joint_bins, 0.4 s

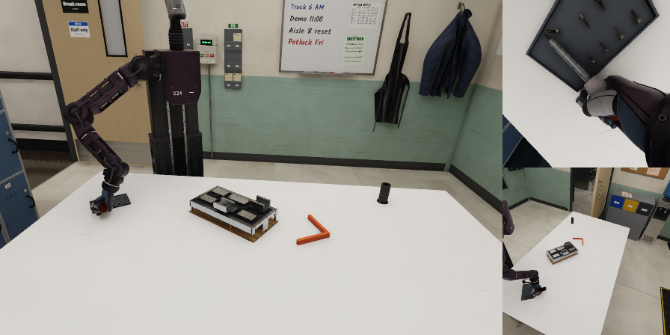R joints 13 62 -65 93 17 -68 -36, 293 -451 21, 11 -93 -36, 8 36 -93, 0, tips 31 55 85, 16 29 61, 5 27 61, -7 23 59, -17 23 58. Torso joints 773. Base. Camera 1461 -366 671, -81 43 -41, 46 89 2

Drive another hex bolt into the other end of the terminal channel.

129 122 127 124 122 115 131 0 128 129 128 128 128 128 128 128 128 128 128 128 128 128 128 128 128 128 128
